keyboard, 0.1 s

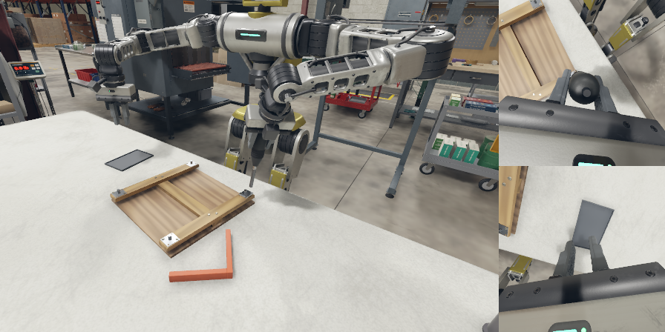R -422 309 845, 0 100 0, -100 0 0, 24. L 38 280 634, -17 85 49, 98 10 18, 36. Base. Camera 481, 2 48 88, 100 -4 0

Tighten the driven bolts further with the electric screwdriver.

L> a4 f2 w2 k1 l2 x11
